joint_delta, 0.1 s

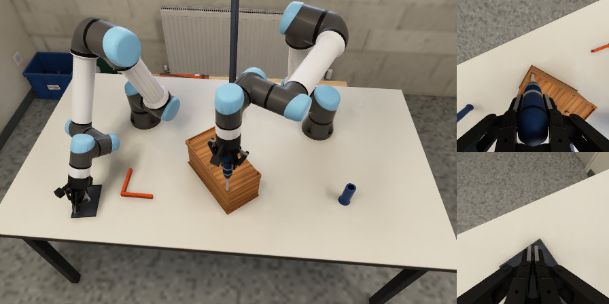R joints -29 21 133 184 88 -3, 597 -559 51, 46 -22 -86, -44 -90 0, 2. L joints 27 16 76 92 90 5, 542 23 326, 2 -1 -100, -38 -93 0, 34. Camera 1195 72 1197, -62 -5 -78, -8 100 0

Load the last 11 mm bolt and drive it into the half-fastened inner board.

R515481502465512522498 L501499508507502501490
